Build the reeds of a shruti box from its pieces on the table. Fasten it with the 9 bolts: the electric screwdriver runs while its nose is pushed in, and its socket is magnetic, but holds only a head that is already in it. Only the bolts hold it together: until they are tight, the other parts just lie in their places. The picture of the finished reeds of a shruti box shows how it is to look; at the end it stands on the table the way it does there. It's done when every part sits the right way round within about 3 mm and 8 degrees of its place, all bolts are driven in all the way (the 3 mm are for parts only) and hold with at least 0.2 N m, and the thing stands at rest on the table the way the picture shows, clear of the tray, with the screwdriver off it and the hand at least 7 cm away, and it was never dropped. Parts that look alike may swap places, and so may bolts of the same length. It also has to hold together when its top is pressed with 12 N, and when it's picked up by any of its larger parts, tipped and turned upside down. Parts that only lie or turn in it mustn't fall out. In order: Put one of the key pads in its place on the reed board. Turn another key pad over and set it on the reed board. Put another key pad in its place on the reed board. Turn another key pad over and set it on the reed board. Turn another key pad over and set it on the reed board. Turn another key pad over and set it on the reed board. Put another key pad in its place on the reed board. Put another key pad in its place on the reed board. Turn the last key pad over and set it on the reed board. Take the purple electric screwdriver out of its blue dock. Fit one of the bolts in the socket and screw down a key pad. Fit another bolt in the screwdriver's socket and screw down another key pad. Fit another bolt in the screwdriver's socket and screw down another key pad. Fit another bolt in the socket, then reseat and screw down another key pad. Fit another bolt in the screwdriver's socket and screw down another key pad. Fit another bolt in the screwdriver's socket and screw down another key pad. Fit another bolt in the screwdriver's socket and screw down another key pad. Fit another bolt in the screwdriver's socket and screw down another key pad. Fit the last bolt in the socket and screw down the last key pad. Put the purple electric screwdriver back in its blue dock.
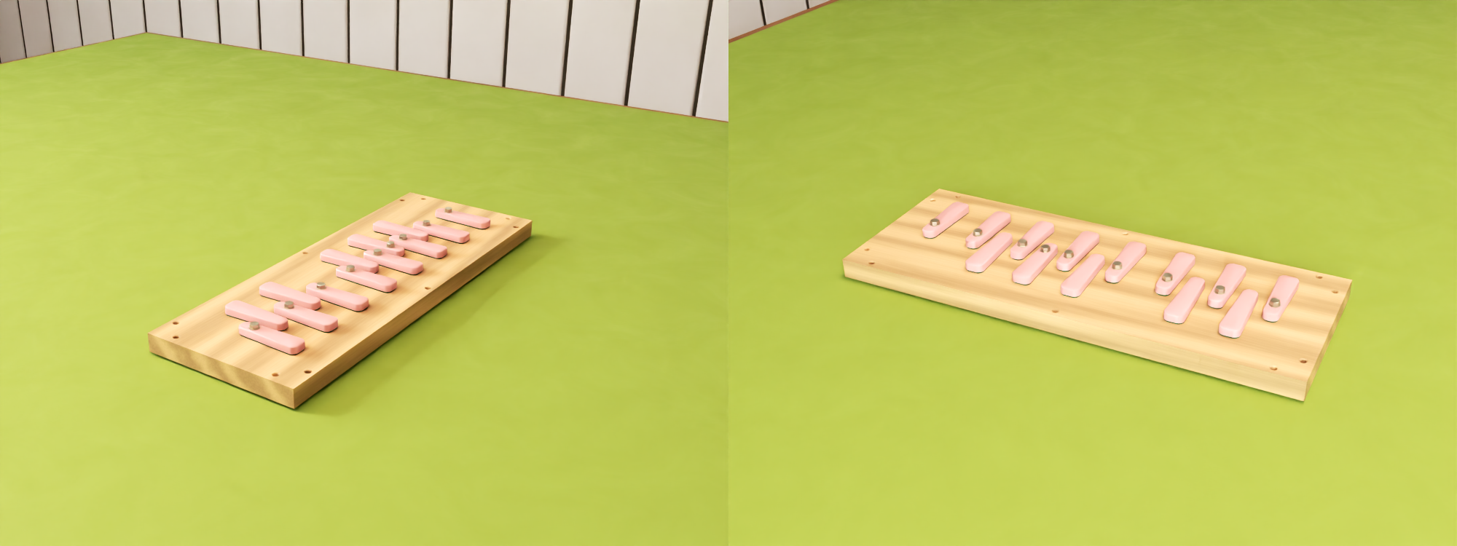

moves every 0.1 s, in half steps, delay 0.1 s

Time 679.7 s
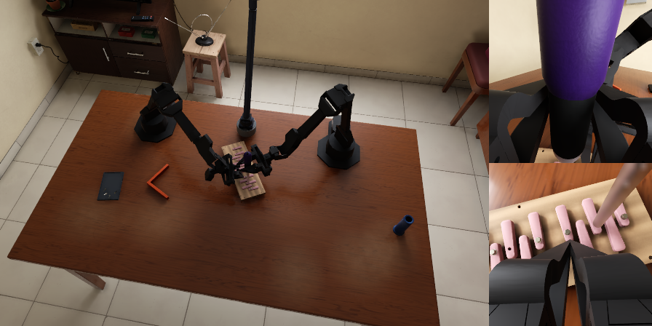C557 R500842455559581502512494401000 L495801444408498461461505592029

R505496506 L494488501499500504500
R505500506 L496502502500500500500
R503502507499498502500 L497512505501500498500
L498520506501500496500
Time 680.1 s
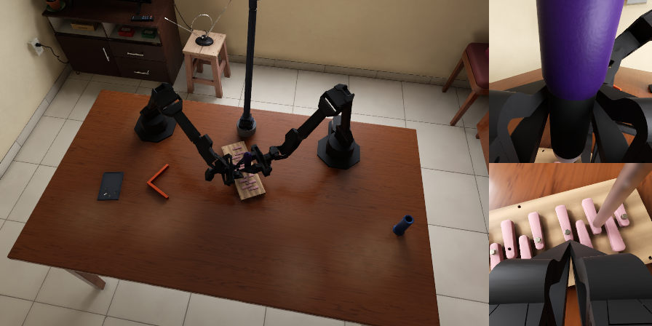C557 R500842455559581502512494401000 L495801444408499460460504592029

R502504508 L500522507
L501520506502502494500
hold
hold
